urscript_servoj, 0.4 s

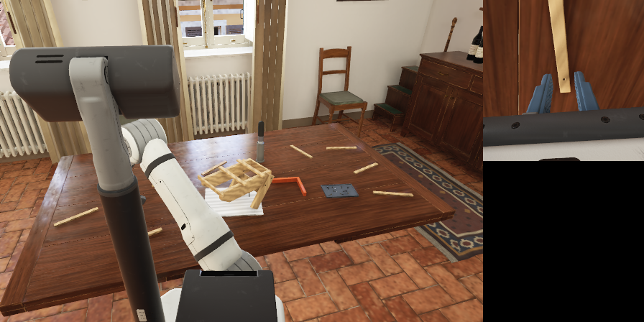R joints -48 45 96 0 39 106, 444 422 32, -1 0 -100, -86 -52 0, 28. Torso joints 455. Base. Camera -437 -22 874, 86 1 -50, 1 -100 0
servoj([-0.8312, 0.7865, 1.6796, 0.0084, 0.6774, 1.8518])
rq_move(190)
set_torso([0.455])
set_base([0.000, 0.000, 0.0000])

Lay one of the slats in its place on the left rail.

servoj([-0.8257, 0.7920, 1.6852, 0.0071, 0.6664, 1.8475])
